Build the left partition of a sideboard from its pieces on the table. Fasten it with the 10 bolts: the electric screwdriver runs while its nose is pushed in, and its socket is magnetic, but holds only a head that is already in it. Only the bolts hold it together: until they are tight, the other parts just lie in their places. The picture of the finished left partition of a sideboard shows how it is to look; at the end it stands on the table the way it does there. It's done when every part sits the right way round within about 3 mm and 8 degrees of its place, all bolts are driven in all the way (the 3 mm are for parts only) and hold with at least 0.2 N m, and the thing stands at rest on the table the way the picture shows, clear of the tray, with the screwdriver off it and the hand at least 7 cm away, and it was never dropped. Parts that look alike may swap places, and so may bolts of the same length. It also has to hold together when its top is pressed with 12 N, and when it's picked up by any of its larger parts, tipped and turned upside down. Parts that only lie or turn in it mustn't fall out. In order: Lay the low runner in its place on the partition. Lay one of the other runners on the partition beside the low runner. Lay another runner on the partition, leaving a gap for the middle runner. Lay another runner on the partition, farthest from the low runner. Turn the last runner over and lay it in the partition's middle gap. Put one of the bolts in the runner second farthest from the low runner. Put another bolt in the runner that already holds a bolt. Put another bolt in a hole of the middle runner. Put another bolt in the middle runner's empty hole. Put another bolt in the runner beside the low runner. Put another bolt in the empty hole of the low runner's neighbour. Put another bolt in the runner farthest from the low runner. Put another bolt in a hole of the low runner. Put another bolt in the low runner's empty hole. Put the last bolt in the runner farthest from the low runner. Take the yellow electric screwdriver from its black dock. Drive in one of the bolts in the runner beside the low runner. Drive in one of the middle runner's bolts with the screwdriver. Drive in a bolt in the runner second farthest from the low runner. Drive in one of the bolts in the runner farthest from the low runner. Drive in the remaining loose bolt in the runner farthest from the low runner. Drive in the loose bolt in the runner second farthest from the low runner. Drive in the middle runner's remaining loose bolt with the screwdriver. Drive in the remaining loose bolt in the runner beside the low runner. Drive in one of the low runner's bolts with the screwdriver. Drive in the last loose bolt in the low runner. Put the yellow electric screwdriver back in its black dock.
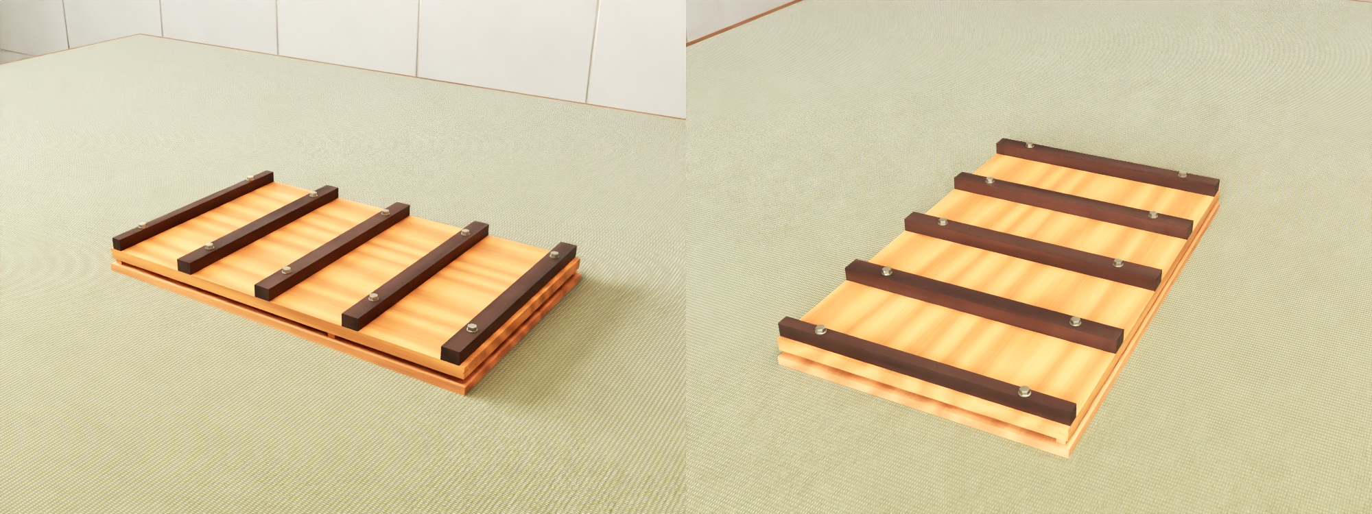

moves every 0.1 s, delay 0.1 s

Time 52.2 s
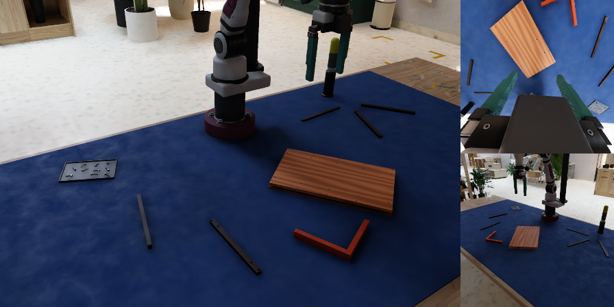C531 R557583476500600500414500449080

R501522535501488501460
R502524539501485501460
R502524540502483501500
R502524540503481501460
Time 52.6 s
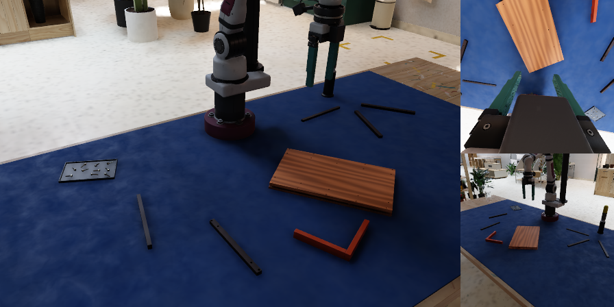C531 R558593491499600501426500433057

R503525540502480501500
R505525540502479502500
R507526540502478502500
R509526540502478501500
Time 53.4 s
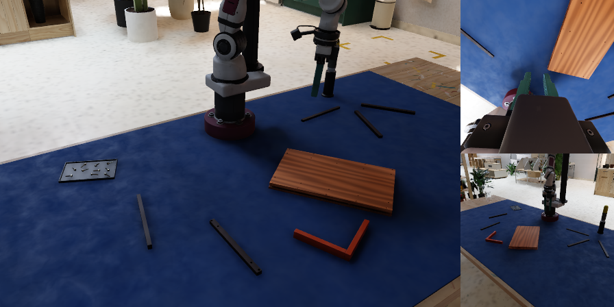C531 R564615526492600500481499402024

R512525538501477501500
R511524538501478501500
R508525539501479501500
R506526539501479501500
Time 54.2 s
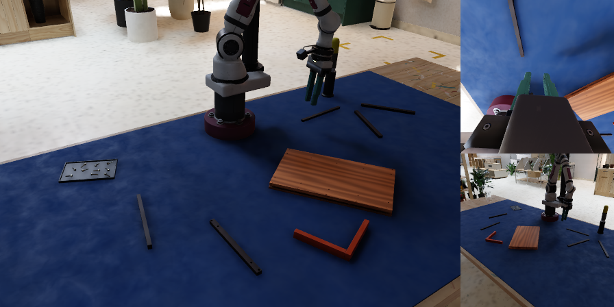C531 R569638559488599493542499409024

R496527525501488500500
R498524514501492500500
R500518507501495500500
R501510502
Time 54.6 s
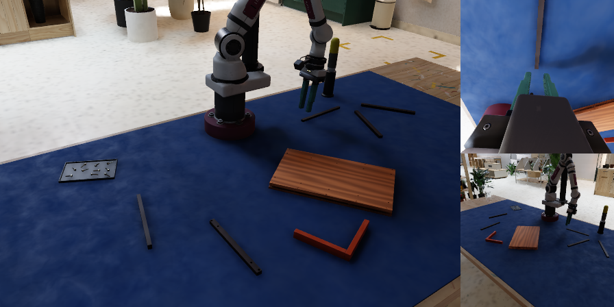C531 R567649569488599491556499417024

R500504500
R500502500
hold
hold
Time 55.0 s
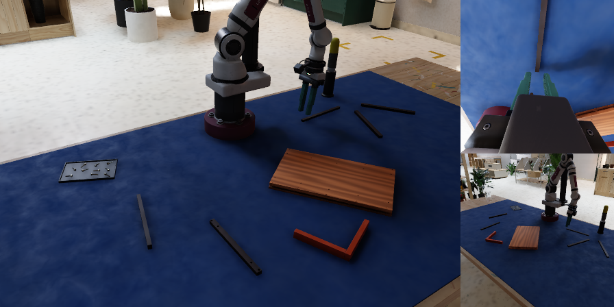C531 R567651569488599491557500418024

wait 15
R500501500
R500504501
R501508501
R501512501
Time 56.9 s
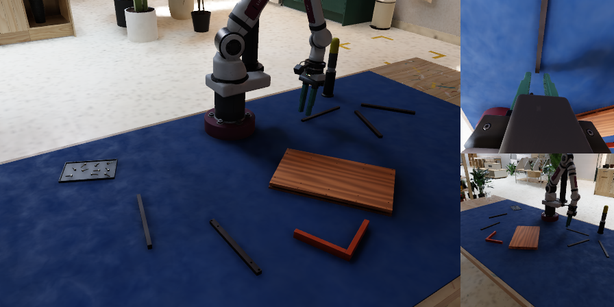C531 R567652569488599491557500418024

R501513501
R500511500
R500508500
R499505500
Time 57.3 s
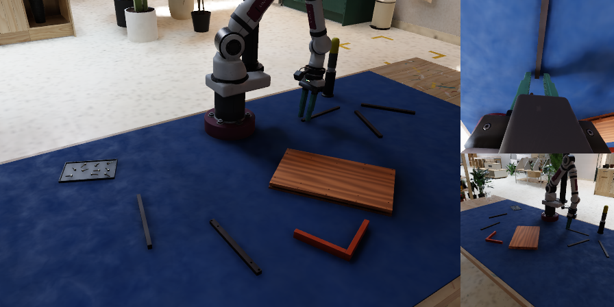C531 R567657569488599491557500418024

hold
hold
R500500500500500500476
hold
hold
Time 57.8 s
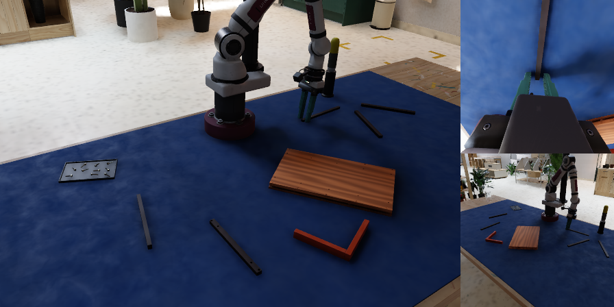C531 R567658569488599491557500418024

hold
hold
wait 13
R500499500
R500494500
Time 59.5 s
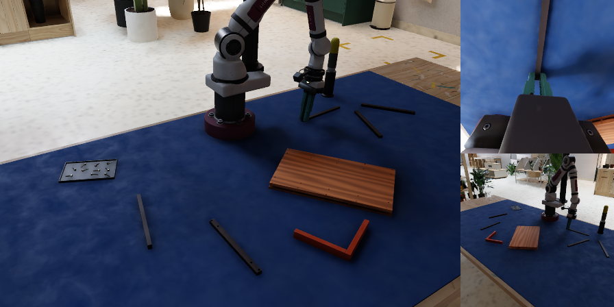C531 R567658569488599491557500418009

R500487499500501499500
R501479495497506498500
R501476490494512496500
R501480483491517495500
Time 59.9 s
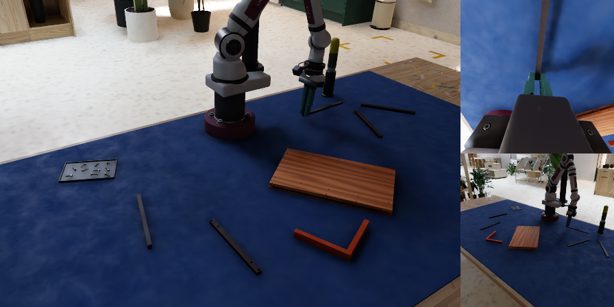C531 R568651568490599489552496415009

R501487476488521495500
R501492473487523495500
R501495473485524495500
R500497472483527497500
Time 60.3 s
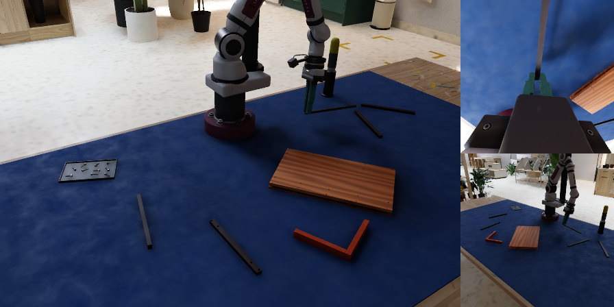C531 R568646558492597476522478405009

R498497471482528498500
R497497471482529500500
R496497472482530502500
R495498473482529504500
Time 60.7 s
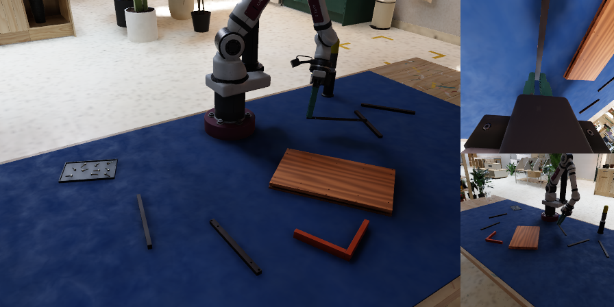C531 R567644545479588458482454413009

R494498474483528506500
R492498475484528508500
R490497476486527509500
R489497476487526510500
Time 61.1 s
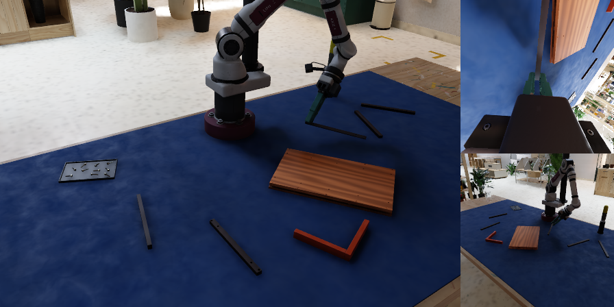C531 R563643534451574454456433440009

R487498476488526511500
R485500476490525512500
R484502477492523512500
R485510480493522512500
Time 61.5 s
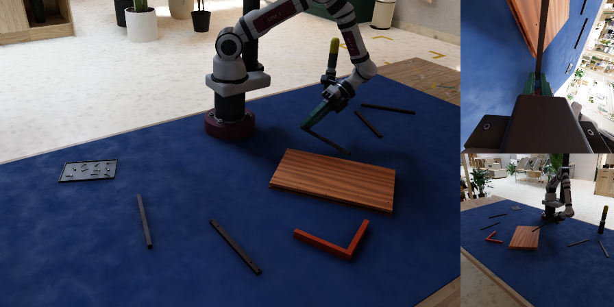C531 R557643524424557469451418471009

R488517484495519510500
R493519490497511506500
R497517496499504502500
R500512499
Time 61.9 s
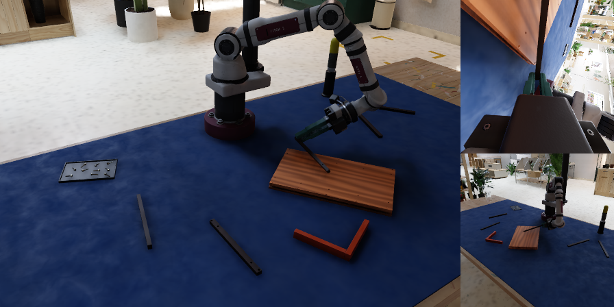C531 R553649518412545485457411487009

R500507500500500500500
R501504500
R501503500
R500502500
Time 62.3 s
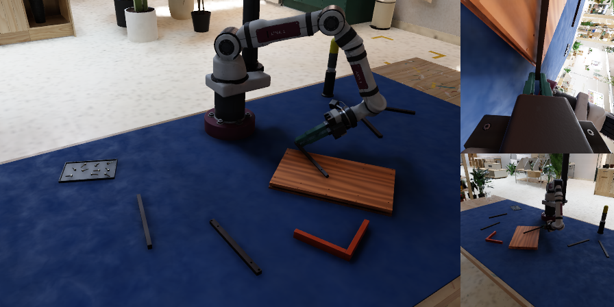C531 R553652518412544485457411487009

hold
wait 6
R500500500500500500514
R500500500500500500511
hold
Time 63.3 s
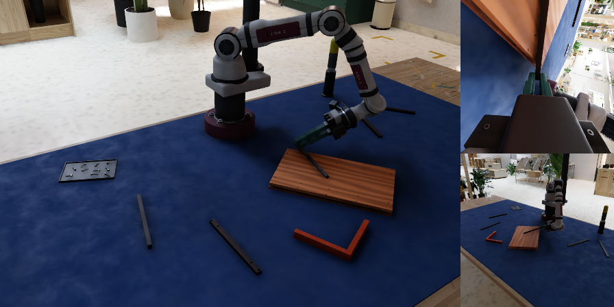C531 R553653518412545485457411487009

hold
hold
hold
hold
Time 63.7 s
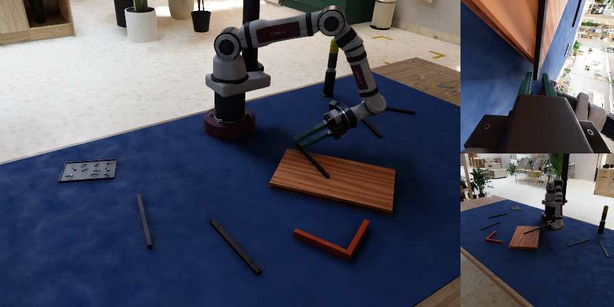C531 R553653518412545485457411487020

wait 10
R502498502
R506496505500500500504
R508493504501500495500
R507489500502499487500
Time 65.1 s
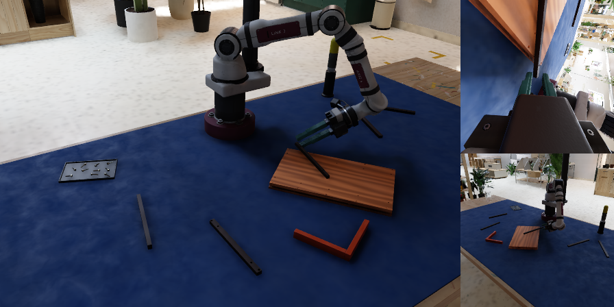C531 R555651519412545485456411487021

R505490493503499481500
R504494487504499478500
R504497484504499477500
R504498484504498477500
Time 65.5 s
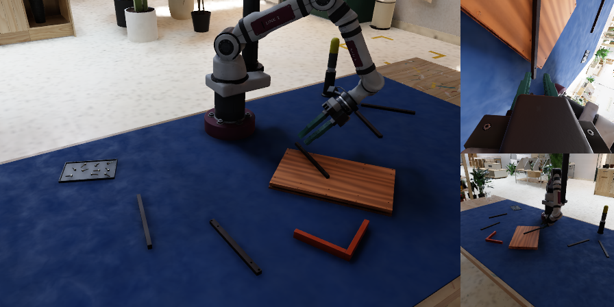C531 R557648516430570487433428482024

R503499484505498477500
R503499484505498477500
R504499484505498477500
R504500484505498476500
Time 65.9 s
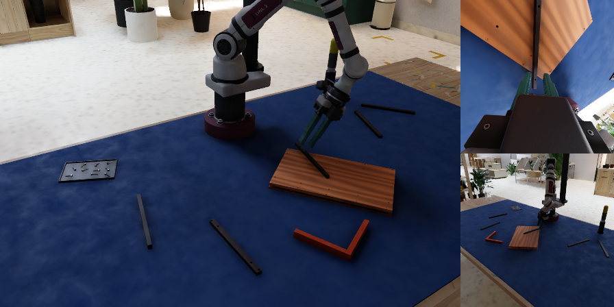C531 R558648508458590491413457475024

R503500483505497477500
R504500483505497479500
R504500485504498483500
R503499488503499488500
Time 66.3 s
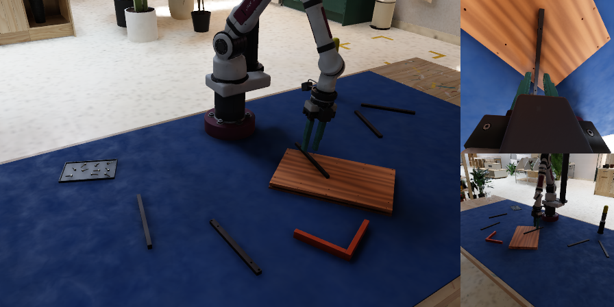C531 R560648501491600498405491470024

R502499490502499493500
R501500492
hold
R500500499
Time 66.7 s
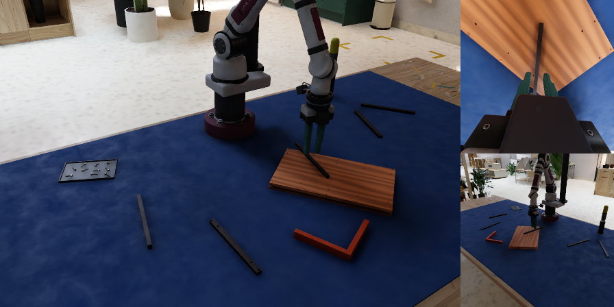C531 R561648497500600501405500469024

hold
hold
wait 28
R500501500
R500504500
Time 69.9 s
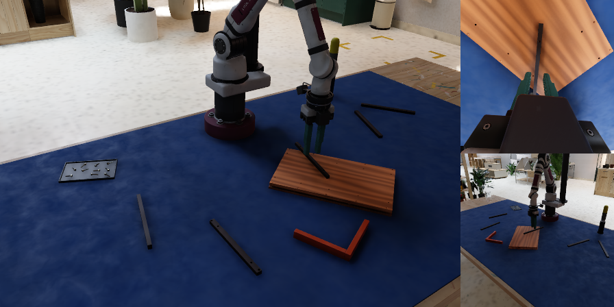C531 R561648497499600501405500469024

R501507501
R501510501
R500511501
R500509501
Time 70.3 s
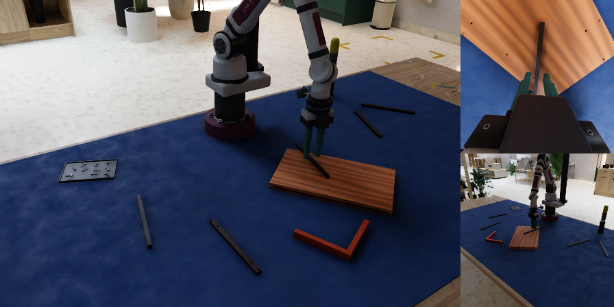C531 R561652497499600501405499469024

R500506500
hold
R500501500
R500501500500500499476
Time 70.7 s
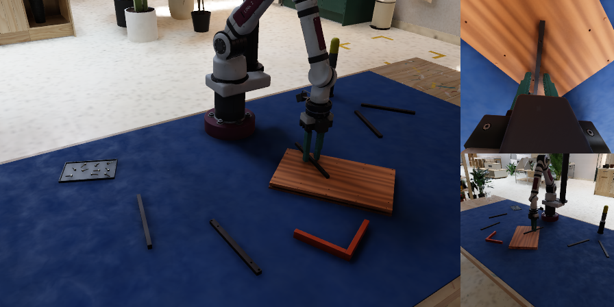C531 R561654497499600501405499469024

hold
hold
hold
hold
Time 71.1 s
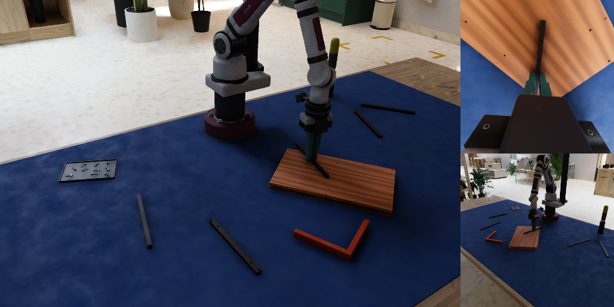C531 R561654498500600501405500469007

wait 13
R500498500
R500494500
R498488500500502500500
R490482498500510500500
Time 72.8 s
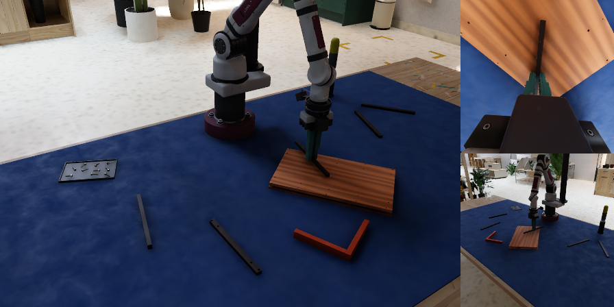C531 R561652498500600501405500469007

R481479495500519501500
R472485493500526501500
R467493491500530501500
R464502490500531501500
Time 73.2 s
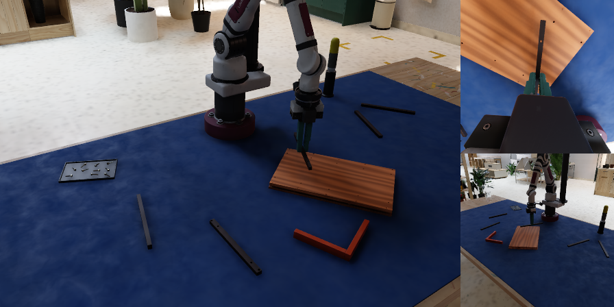C531 R551645495501600500400501500007

R467508491500528501500
R476514494499520501500
R487517497499512501500
R495514499500506501500
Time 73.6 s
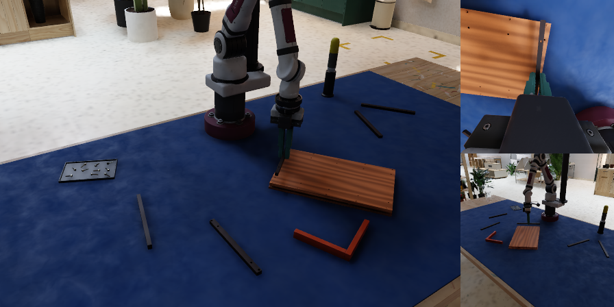C531 R539649492501600500406501534007

R498508499
hold
hold
hold
hold
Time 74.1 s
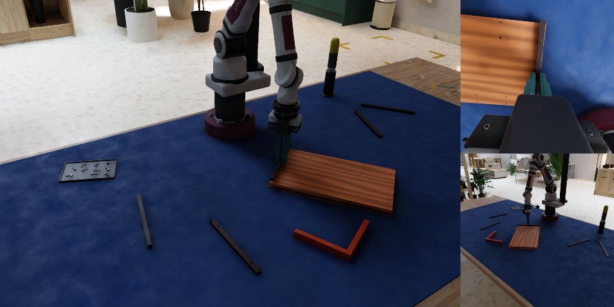C531 R538652492500600500407500537007

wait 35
R501501500
R501502501
R500503501
R500503501
R500503500
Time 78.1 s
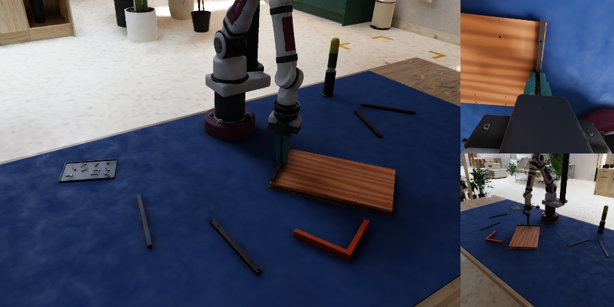C531 R539653492500600500407500537007

R500502500
R500502500
R500502500
hold
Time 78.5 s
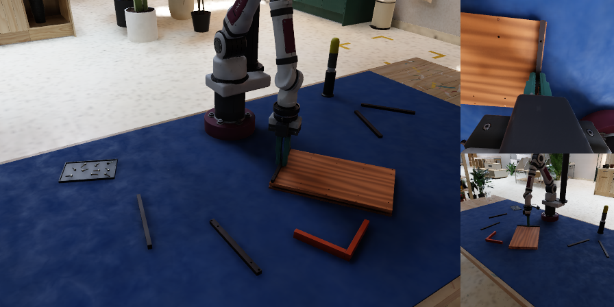C531 R539654492500600500407500537007

R500501500
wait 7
R500501500500500500515
R500501500500500500511
R500500500
hold
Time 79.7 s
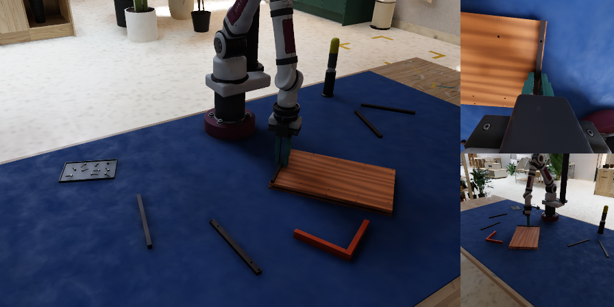C531 R539654492500600501407500537018

hold
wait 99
R499497499
R499492499
R493487498500504500506
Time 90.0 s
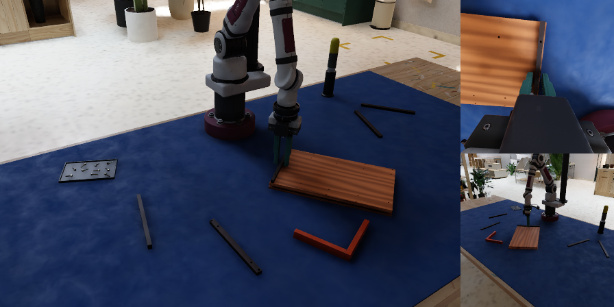C531 R538653492500600500407500537018

R480484494500512500500
R468486488500519501500
R460492485500525501500
R456497484500529501500
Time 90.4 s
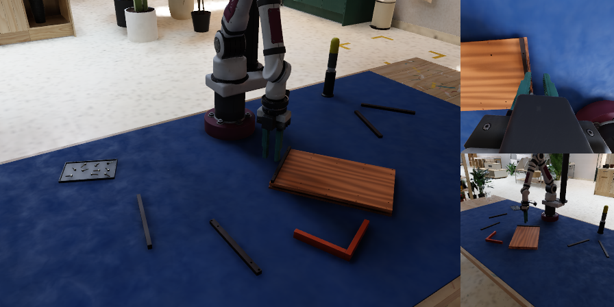C531 R528647488500600500417500556024

R456499484500531501500
R456500484500533501500
R457500484500534502500
R457500484500535502500
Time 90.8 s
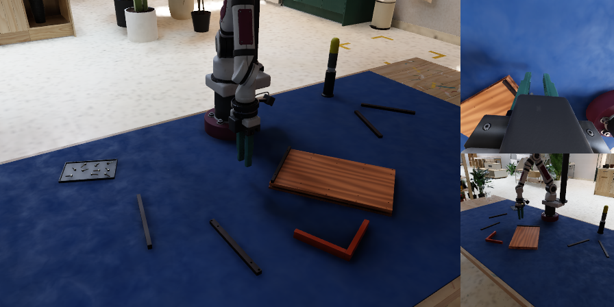C531 R510647482502600501452500588024

R458500484500535502500
R458501484499535502500
R458501484499536502500
R458500485500536501500
